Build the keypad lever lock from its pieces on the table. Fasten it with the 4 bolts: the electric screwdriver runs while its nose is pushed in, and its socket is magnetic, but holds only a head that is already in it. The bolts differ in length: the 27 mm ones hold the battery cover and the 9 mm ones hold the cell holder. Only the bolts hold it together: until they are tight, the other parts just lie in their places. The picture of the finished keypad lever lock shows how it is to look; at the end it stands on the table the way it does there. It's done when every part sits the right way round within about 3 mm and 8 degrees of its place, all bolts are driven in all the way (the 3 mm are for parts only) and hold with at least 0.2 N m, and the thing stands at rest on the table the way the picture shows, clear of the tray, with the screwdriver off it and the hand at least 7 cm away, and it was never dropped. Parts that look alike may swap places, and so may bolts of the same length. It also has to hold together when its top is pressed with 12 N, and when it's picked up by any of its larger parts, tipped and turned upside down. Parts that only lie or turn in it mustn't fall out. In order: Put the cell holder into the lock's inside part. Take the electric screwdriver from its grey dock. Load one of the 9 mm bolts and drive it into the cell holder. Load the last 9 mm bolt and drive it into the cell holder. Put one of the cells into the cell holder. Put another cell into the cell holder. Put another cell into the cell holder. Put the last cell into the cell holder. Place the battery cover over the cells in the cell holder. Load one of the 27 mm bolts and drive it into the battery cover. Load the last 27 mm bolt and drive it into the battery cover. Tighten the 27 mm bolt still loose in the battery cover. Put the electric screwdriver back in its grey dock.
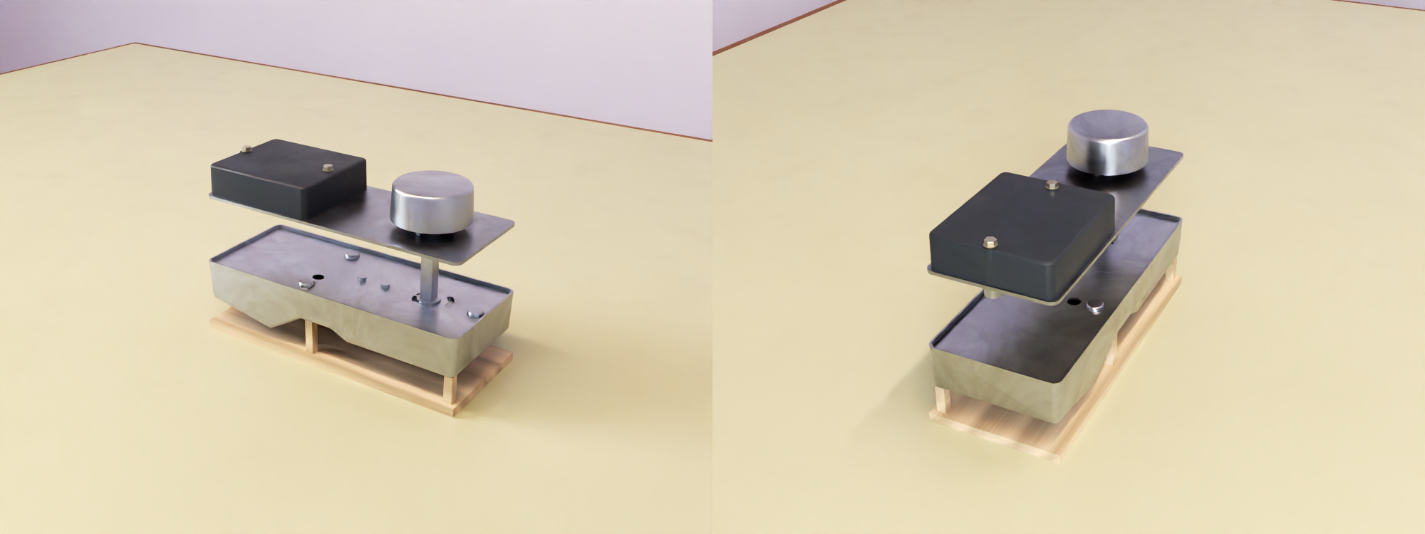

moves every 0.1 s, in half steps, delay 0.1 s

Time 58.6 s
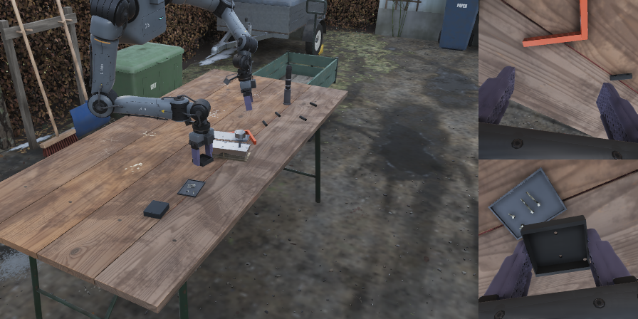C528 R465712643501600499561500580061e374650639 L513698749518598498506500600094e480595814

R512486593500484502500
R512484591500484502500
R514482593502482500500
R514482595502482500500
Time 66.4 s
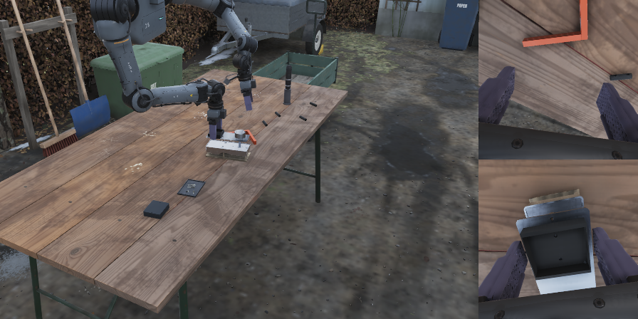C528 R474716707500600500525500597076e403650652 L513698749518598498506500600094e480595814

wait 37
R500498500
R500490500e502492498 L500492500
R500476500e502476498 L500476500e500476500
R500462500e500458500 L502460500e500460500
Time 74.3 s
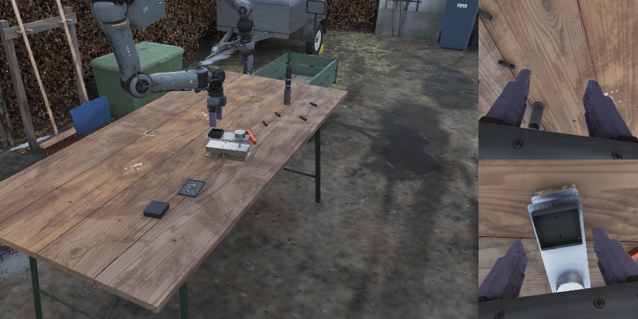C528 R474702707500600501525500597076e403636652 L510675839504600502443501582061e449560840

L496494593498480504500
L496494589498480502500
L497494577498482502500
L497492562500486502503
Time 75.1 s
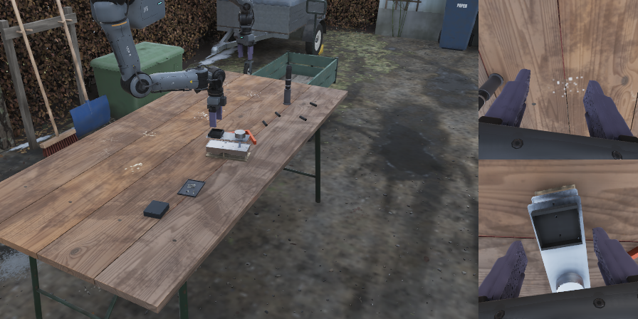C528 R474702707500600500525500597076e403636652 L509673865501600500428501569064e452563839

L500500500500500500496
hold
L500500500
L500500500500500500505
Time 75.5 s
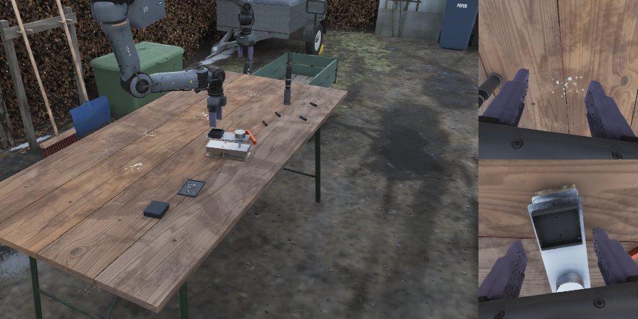C528 R474702707500600500525500597076e403636652 L509673865501600500428501569065e452563839

hold
L500500500
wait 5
B503500501
B512501502
B524502504
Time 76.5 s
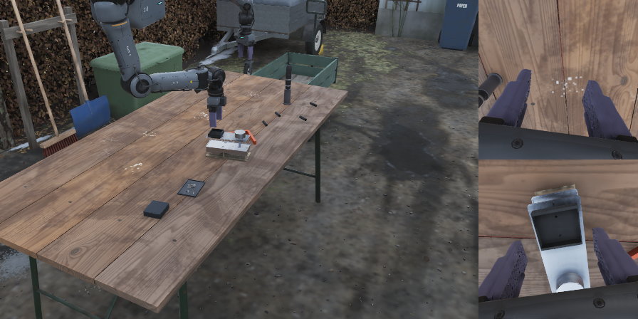C528 R475702707499600500525500597076e404636652 L509673865501600500428501569060e453563839

B535502505
B545503507
B553504509
B559504510
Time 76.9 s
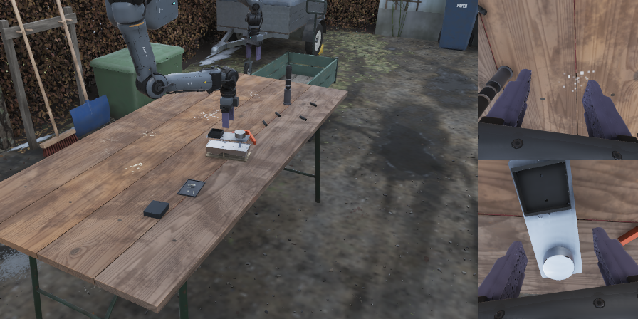C528 R491702706499600500523500597076e418636650 L523673864501600500427501568060e464563837

B562505510
B564505510
B564505511
B561505510
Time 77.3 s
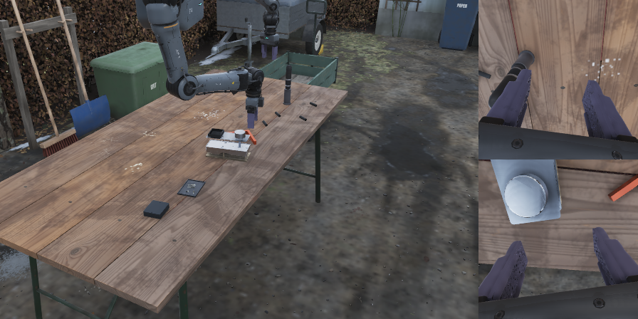C528 R519702704500600500520500598076e447636646 L545673864501600500424501566060e487563835

B556504509
B549503508
B541503507
B531502505
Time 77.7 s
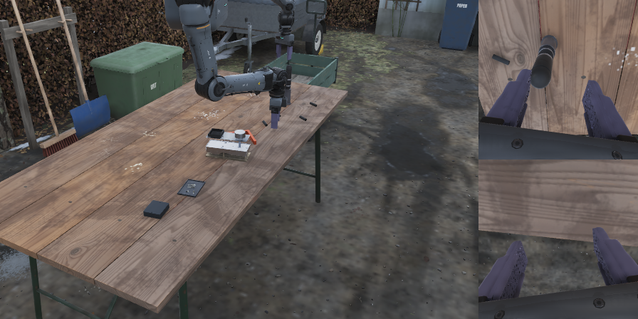C528 R542702704500600500518500598076e473636644 L565673864501600500423501563060e508563833

B520502504
B508501502
hold
hold
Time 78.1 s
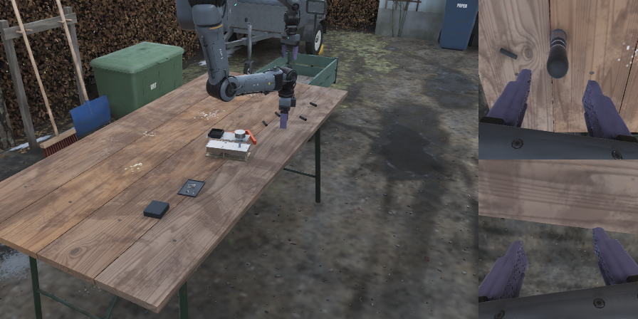C528 R550702704499600500517500599076e484636643 L570673865501600500422501563060e516563833

hold
hold
hold
hold
hold
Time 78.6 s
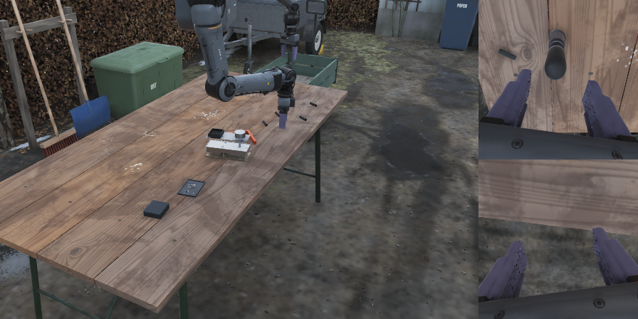C528 R549702704499600500517500599076e483636643 L570673865501600500422501563060e516563833

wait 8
L502508500500500500495
L504522500
L504540498500500500492
L504554500
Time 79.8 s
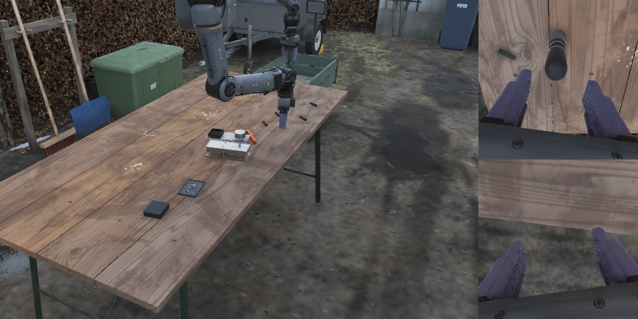C528 R549702704499600500517500599076e483636643 L571676865501600500422501563052e518566832

L502560502
L504562502
L504562500
L502560498
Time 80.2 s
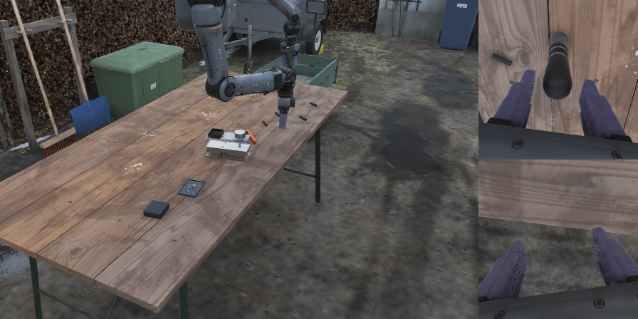C528 R549702704499600500517500599076e483636643 L571690865501600499422501563052e525576827

L500550498
L498538500
L498526502
L500518500
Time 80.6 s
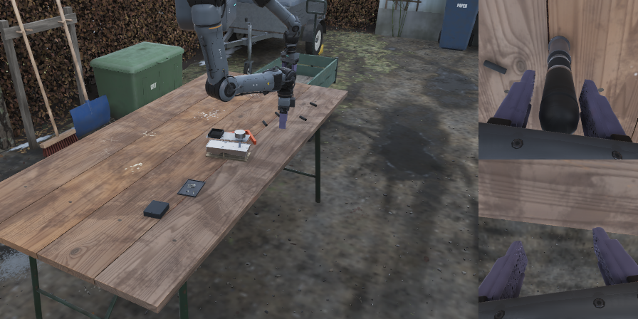C528 R549702704500600500517500599076e483636643 L571700865501600499422501563052e529585821

L500512500
hold
hold
L500500502500500500460
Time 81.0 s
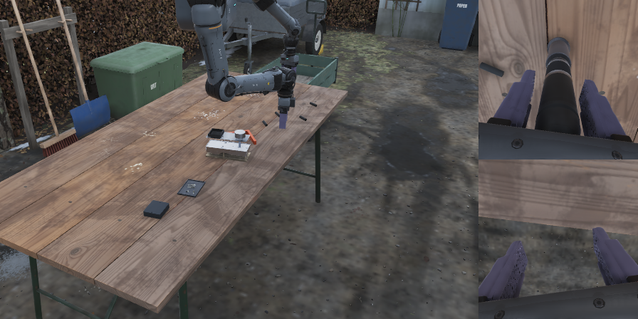C528 R549702704499600500517500599076e483636643 L571702865501600500422501563052e530586820

L500500500500500500460
L502500500500500500460
L500500500
L500500500500500500464
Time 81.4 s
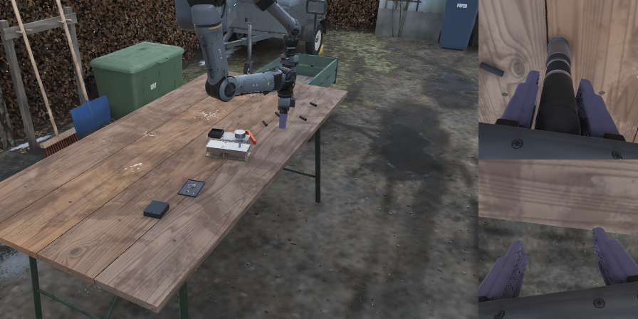C528 R549702704499600500517500599076e483636643 L571702865501600500422501563036e530586820

hold
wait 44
R500500500500500500504
R497506492500494502500 L500490498
R494514482500488504500 L500474498
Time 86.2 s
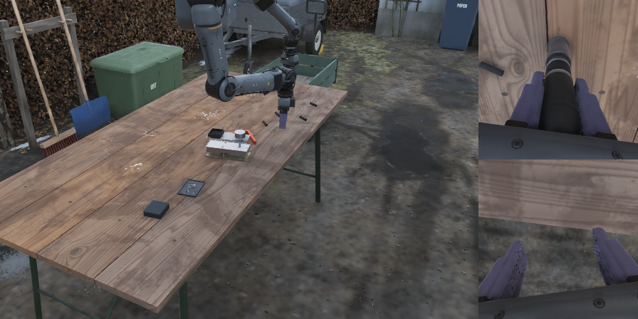C528 R549702704499600500517500599076e483636643 L571702865501600500422501563033e530586820

R490522473501480506500 L502450500
R487530465501474508504 L504432502
R484534459501470510500 L504424502500500500500
R482534457501468510500 L500426500
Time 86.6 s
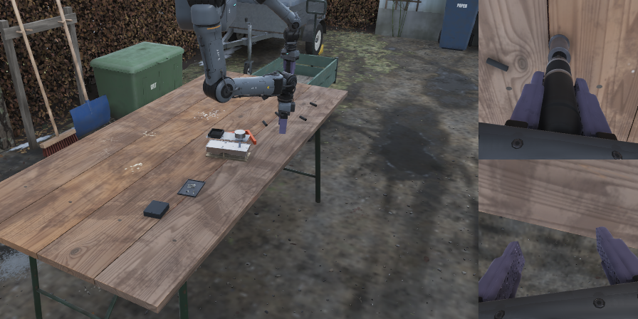C528 R547706698495600500503500600083e481636642 L571693864501600500422500563033e525577826

R484534457499470508500 L500426500
R484534459499470508503 L500426502
R484534457499470508500 L507434485502504498500
R484534455497470510500 L510450457504510496500
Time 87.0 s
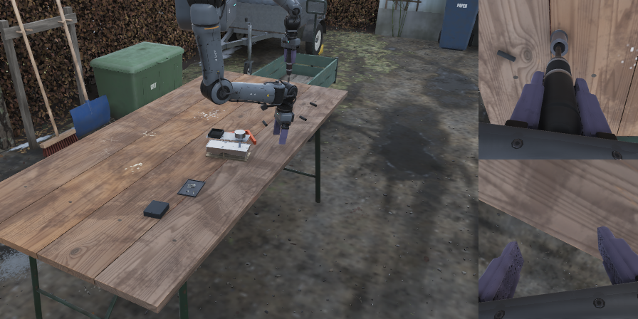C528 R544714689488599498479499598086e479637639 L571677864500600500422500563033e518566832

R486532453497470508500 L514470431505514494500
R488528457497472508500 L517486416505516494500
R491522467497478506500 L518496408505518494500
R496514478498486504500 L520500406505518492500
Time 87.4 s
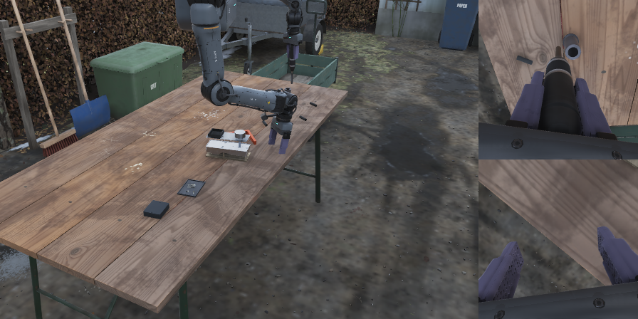C528 R540721679483598492457499590086e480637636 L574669851505600505429500570033e511558835

R497506490500492502500 L520500406505518492500
L520498406505518492500
L520496404505518492500
R502500502 L522496404503518494500
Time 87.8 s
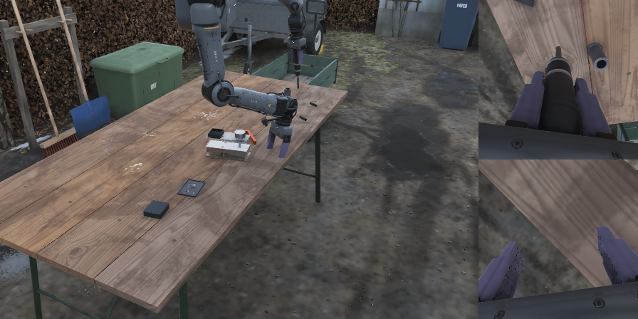C528 R539723676481598491451499587086e480637635 L578670830512599508439501579033e511558835

L520496406503520494500
L518496406505518492500
L518496404503518492500e533518487
L520496402503518494500
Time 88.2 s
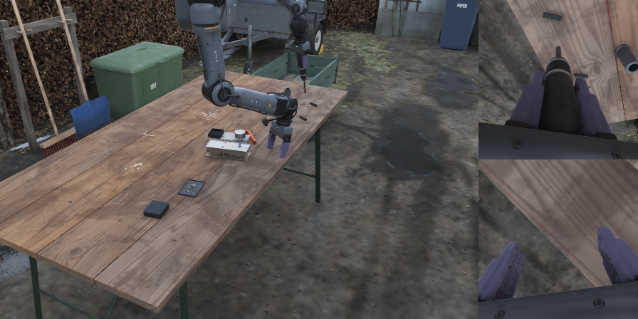C528 R540723676481598491451499587086e480637635 L583669809519598510451501587033e515562834

R500500500 L522494406503518494500
L518500406501518494500
L520500406501516494500
L520496402501516494500
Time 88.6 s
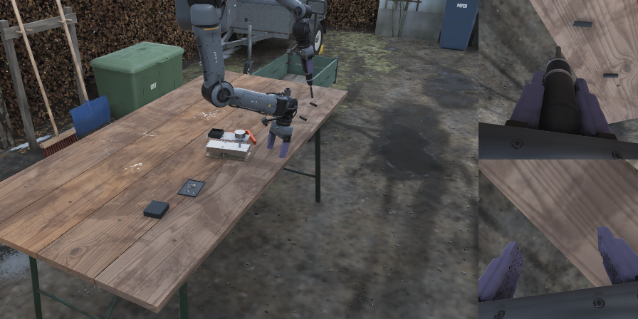C528 R540723676481598490451499587086e480638635 L587669788525596509463501593033e524567830

L520496400501518494500
L516498404502518496500
L514500404502516496500
L514500406500516496500
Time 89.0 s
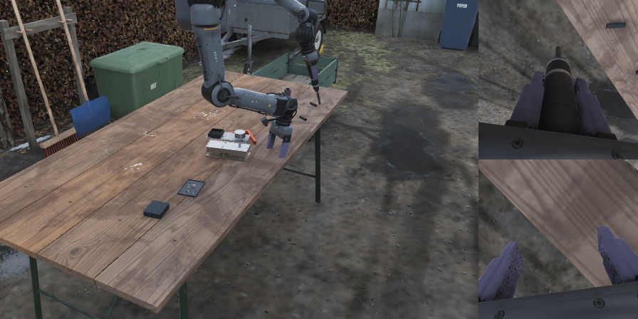C528 R539723676481598490451499587086e480637635 L592669764530595507477500597033e538577819

L513500415500514496500e546522452
L510500429502512496500
L508500447500510496500
L503500466500506498500
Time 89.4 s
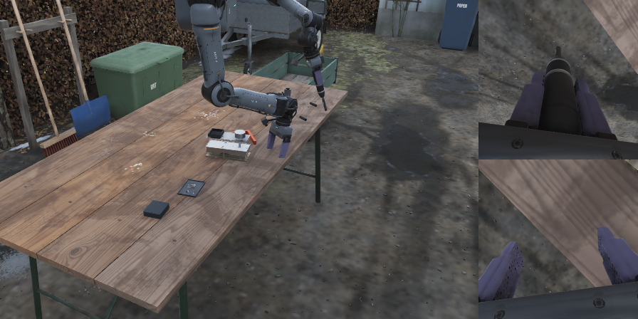C528 R540723676481598490451499587086e480637635 L594669748533594504486500599033e545581811

L501498484
L501498494
hold
hold
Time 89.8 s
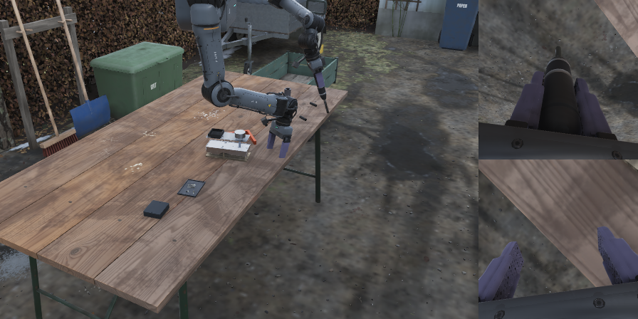C528 R540723676481598490451499587086e480637635 L594670743534594503489500599033e547582808

hold
hold
B497498494
B490494483
B482489470
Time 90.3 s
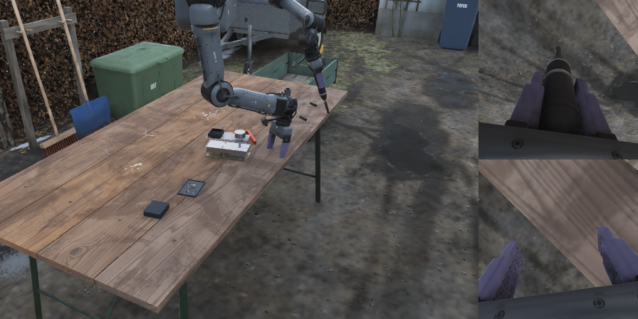C528 R539723675481598491452499588086e479637634 L594669742534594503490500599033e547582808

B475485459
B468482448
B463480439
B459478433
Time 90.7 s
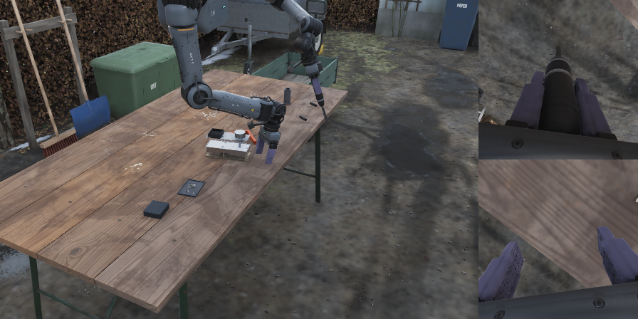C528 R519723659480598494467499594086e453637628 L585670715534594497506501600033e550582788

B456476428
B454476425
B454476425
B456477427
